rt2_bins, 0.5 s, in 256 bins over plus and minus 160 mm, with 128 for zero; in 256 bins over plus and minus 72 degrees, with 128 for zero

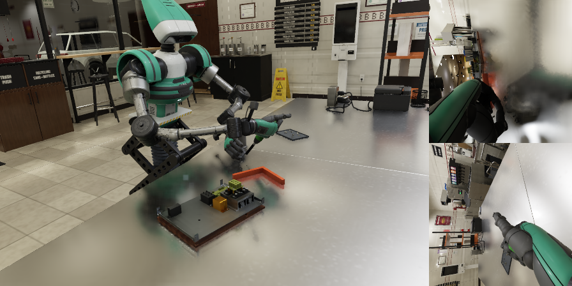R 601 -47 183, -17 96 21, 81 26 -52, 0, tips 66 95 80, 22 46 77, 5 44 77, -11 42 75, -29 45 75. L 494 -104 4, 75 0 -66, 0 100 0, 0, tips 18 -40 106, 19 -50 107, 7 -44 66, -10 -42 59, -22 -41 53. Base. Camera 1034 -1159 484, -51 80 -32, 85 52 -6

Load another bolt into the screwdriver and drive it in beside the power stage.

0 137 104 172 125 122 120 255 128 128 128 128 128 128 128 128 128 128 128 128 128 128 128 133 158 175 112 141 145 255 127 133 129 126 121 129 127 128 130 128 129 133 128 128 131 128 128 128
